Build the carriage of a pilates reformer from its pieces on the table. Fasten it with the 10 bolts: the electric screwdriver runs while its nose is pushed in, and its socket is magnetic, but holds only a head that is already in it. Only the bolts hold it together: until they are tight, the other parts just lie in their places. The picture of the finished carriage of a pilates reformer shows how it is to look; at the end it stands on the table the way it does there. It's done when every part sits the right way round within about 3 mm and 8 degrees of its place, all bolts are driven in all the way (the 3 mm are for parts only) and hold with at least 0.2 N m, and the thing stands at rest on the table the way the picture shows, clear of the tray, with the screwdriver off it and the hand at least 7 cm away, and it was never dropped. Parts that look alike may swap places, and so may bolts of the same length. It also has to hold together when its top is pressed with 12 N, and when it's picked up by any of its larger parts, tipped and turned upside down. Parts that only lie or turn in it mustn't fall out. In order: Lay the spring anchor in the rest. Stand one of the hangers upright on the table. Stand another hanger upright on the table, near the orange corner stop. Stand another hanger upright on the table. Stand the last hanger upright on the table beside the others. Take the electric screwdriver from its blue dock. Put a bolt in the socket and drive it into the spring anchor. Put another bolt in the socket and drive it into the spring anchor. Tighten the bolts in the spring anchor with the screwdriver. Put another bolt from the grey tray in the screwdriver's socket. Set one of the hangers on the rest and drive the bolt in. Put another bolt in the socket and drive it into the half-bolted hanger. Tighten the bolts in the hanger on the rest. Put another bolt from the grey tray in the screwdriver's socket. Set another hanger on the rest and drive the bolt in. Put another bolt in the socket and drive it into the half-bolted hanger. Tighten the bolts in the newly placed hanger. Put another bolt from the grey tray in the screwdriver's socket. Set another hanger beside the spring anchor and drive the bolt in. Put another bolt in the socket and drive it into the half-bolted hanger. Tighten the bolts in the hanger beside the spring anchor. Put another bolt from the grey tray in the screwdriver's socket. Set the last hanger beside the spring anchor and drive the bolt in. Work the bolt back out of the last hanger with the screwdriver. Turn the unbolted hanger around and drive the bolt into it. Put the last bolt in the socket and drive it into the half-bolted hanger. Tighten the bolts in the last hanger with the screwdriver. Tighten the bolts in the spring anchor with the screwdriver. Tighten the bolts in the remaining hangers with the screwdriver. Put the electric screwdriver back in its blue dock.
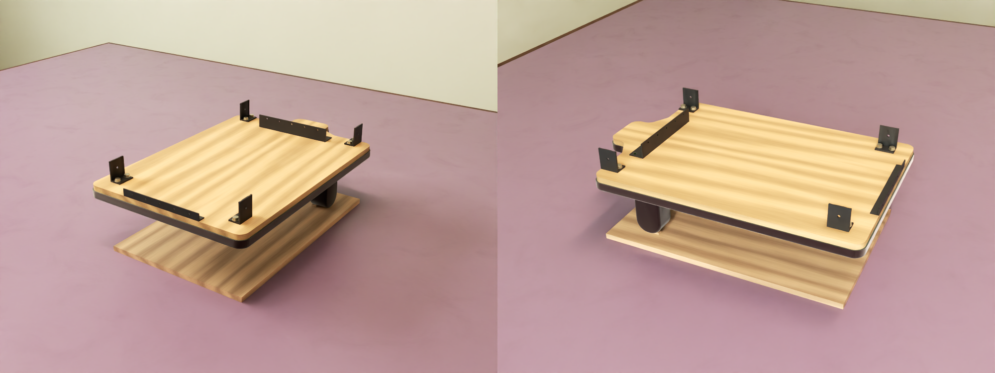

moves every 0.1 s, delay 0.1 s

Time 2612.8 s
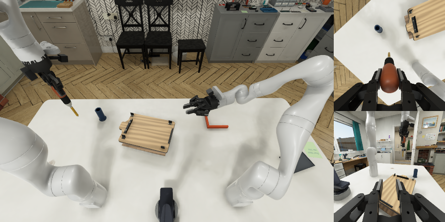C550 R528644372405501468468502595030e637582361 L390608366501600499583499444034e416529292

R501499500501500501500
R501500500501500501500
R501500501
hold
hold
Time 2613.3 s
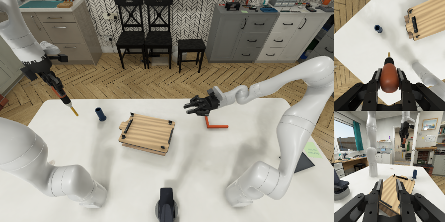C550 R528644372405500468468500595030e638583361 L390608366501600499583499444034e416529292

hold
hold
hold
hold
hold
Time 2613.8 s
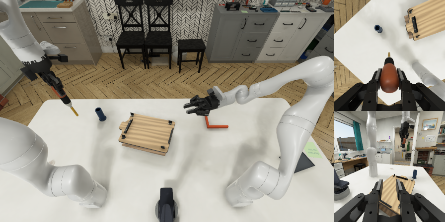C550 R528644372405500468468500595030e638583361 L390608366501600499583499444034e416529292

hold
hold
hold
hold
hold
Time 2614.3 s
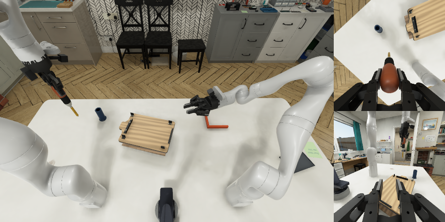C550 R528644372405500468468500595030e638583361 L390608366501600499583499444034e416529292

R500501500501500500495 L501499500
R500506499e498503504 L508499500
R500513499500500500489 L517498501
R500519499 L530499502
R500523501500500500493 L541500502
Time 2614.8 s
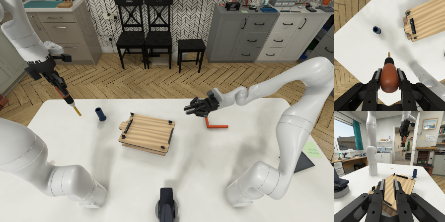C550 R528647372405501468468499595019e638585362 L395608366501600499583499444034e417529291

R500525501 L549500501
R500524500500500500497 L550499501
R500521500 L551498502
R499517501 L553498502
R499510501 L554498502
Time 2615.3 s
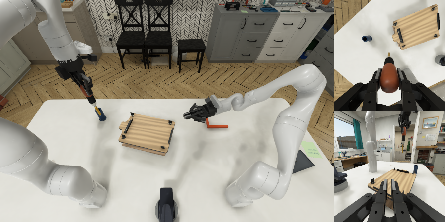C550 R528659372405500468468499595008e639595367 L418608367500600499583499444034e418528289

R500504500 L554498502
L552499502
L552500502
L552500503
L553500504
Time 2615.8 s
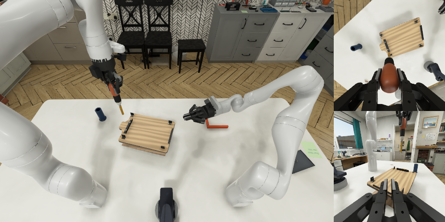C550 R528661372405500468468499595008e639598368 L449608368500600498583499444034e420529295

L553499503
L554499503
L553499503
L551501503
L550500502
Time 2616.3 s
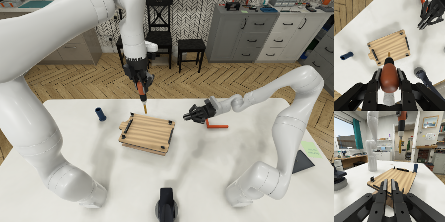C550 R528661372405501468468499595008e639597368 L478608369500600498583499444034e428531307

L551499502
L552499502
L552499502
L552500502
L551500502
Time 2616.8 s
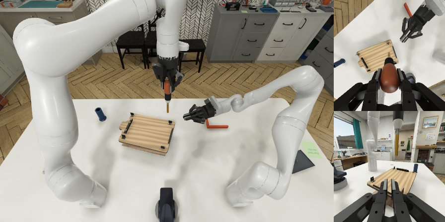C550 R528661372405501468468499595008e639597368 L505607370500600498583499444034e443538320

L549504502
L545509503
L529514503
L512515502
L501509501
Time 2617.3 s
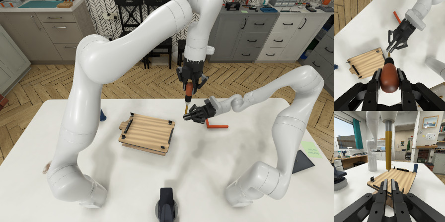C550 R528661372405501468468499595008e639597368 L526612372500600498583499444034e463549329

hold
L499499500
hold
hold
hold
hold
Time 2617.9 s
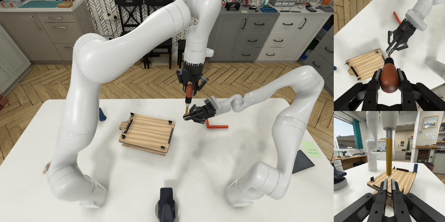C550 R528661372405501468468499595008e639597368 L526614372501600499583499444034e462548329

hold
hold
hold
hold
hold
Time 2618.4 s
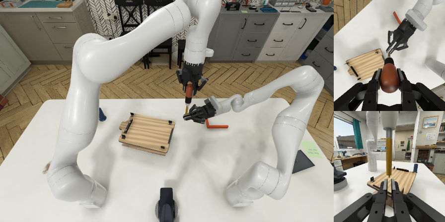C550 R528661372405500468468499595008e639597368 L526614372501600499583499444034e462548329

hold
hold
hold
hold
hold
